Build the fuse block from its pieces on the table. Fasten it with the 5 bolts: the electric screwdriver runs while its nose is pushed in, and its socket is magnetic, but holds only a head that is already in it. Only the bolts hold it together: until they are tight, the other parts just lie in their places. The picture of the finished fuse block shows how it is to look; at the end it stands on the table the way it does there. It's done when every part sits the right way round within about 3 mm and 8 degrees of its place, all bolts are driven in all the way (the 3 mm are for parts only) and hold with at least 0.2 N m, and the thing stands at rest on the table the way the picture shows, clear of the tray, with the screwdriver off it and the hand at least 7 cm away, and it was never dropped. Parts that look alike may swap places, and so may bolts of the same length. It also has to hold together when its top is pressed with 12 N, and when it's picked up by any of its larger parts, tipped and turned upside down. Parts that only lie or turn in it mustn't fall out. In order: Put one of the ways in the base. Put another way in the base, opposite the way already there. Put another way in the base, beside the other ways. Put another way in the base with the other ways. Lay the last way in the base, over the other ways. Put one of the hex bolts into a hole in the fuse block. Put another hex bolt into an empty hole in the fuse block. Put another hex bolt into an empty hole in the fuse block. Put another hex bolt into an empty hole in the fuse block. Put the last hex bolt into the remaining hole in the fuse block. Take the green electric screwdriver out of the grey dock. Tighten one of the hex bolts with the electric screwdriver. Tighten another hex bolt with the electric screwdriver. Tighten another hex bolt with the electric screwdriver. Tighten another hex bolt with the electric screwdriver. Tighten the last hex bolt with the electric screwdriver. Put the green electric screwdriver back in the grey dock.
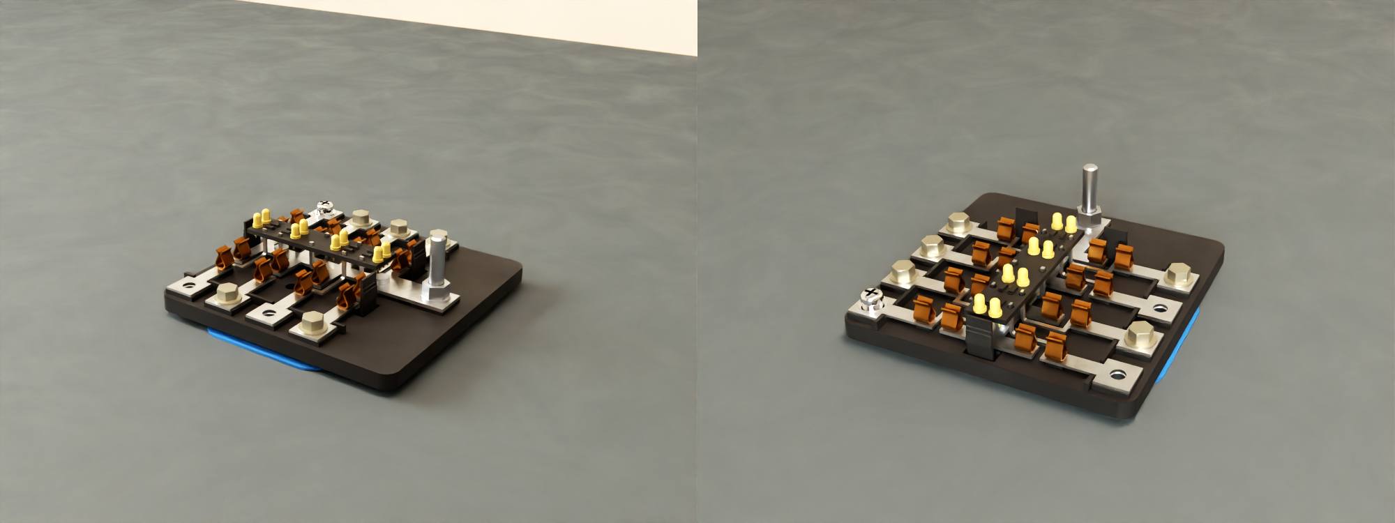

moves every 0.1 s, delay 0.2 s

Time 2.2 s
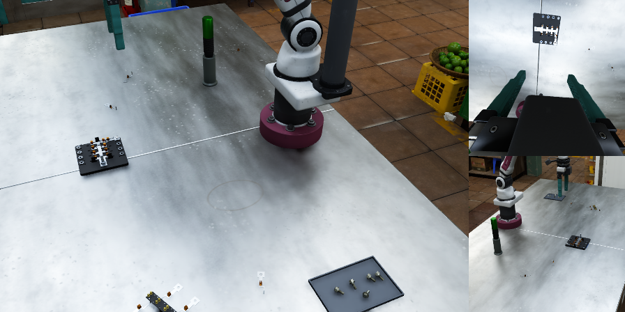C539 R437609483499600501463499593080

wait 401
R499501502
R498504508500501500500
R497509516500503500460
R495514526500505500460
R493518534500506500460
R492521540500507500468
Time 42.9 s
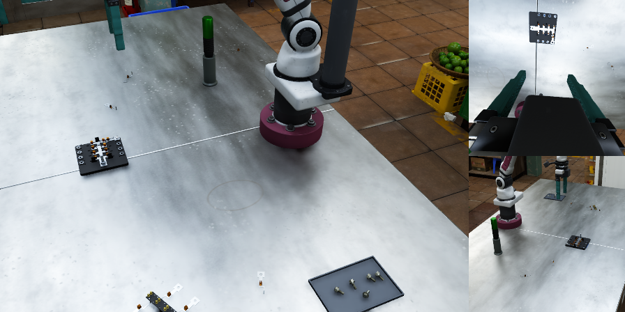C539 R436612487499600501466499594072

R491523543501507500500
R491524543501507500500
R491525542501507500500
R490527543501507501500
R489527542501507501500
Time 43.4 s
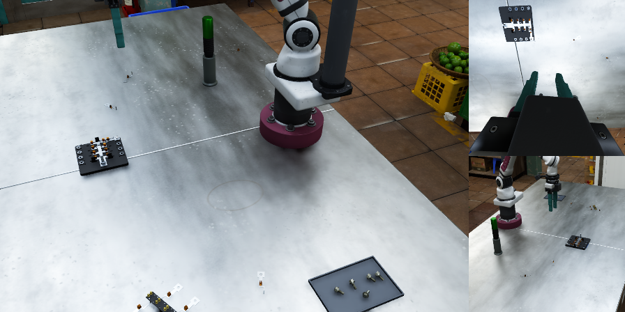C539 R432623509500600500478500598033

R489527541501507500500
R490528540501507500500
R491530539501507501500
R491531539501507501500
R491530539501507501500
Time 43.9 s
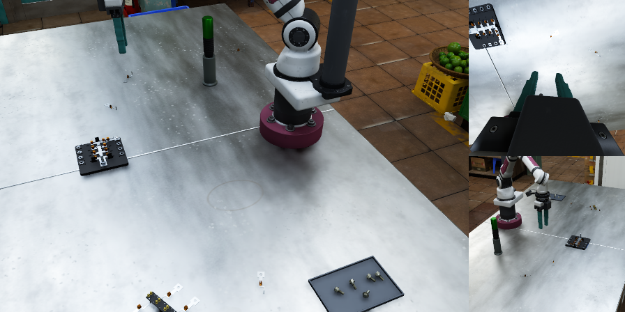C539 R427638531501600500491500600033

R492530538501507501500
R492531539501507500500
R491531539501506500500
R490532539501506501500
R490532537501507501500
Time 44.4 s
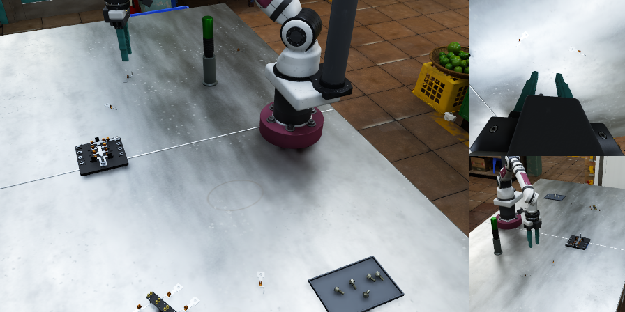C539 R423655552501600500504500600033

R490533536501507501500
R490532534501506501500
R492529529501505501500
R494523521501503501500
R496515512501502501500
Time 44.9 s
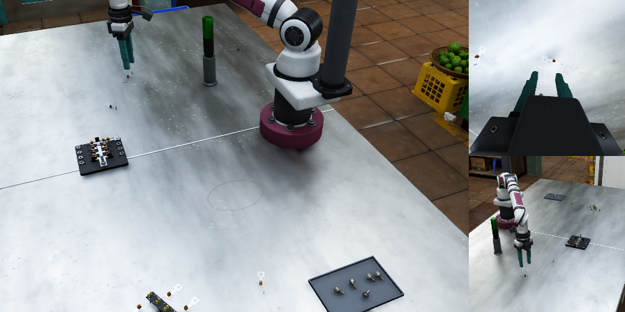C539 R420672571501600500515500599033

R497509506
hold
hold
hold
hold
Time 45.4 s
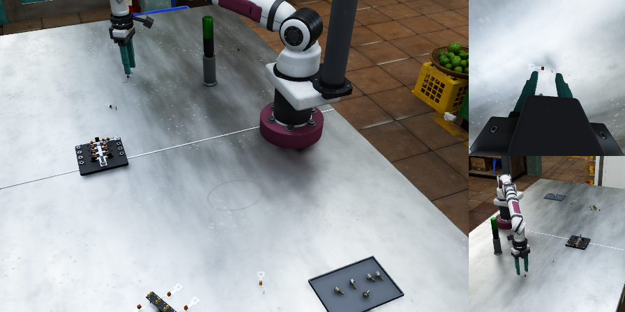C539 R418678575501600500518500598033

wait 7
R499503500
R498506499
R498508499
R499510500
R499508501
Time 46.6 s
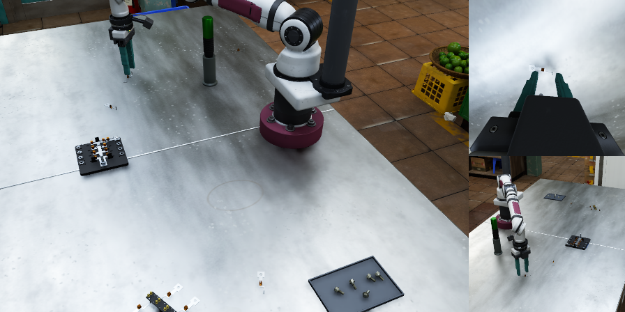C539 R418679575500600501518499598033

R500506500
R500503500
R500501500
hold
R500500500500500500494
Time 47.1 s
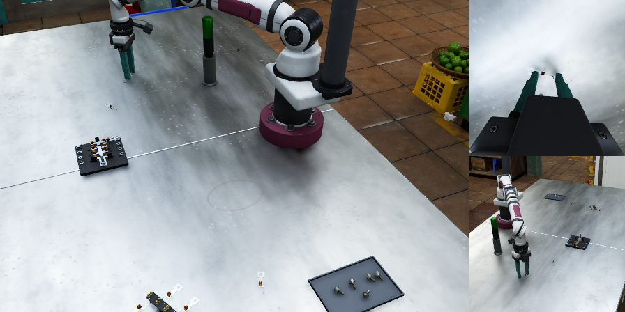C539 R418682575500600501518499598033

hold
hold
R500500500500500500494
hold
R500500500500500500494
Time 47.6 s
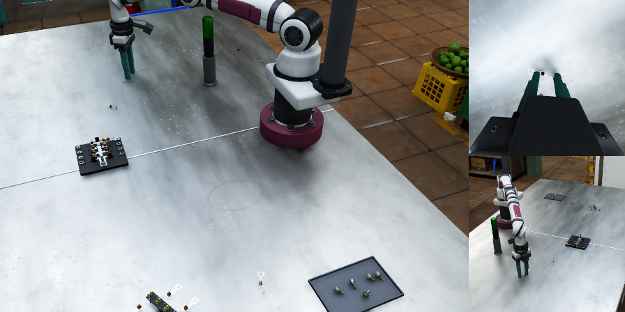C539 R418682575500600501518499598027

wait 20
R500497499500499500500
R500493496500498500500
R500490489500493500500
R500489480500487500500
R501490469500479500500
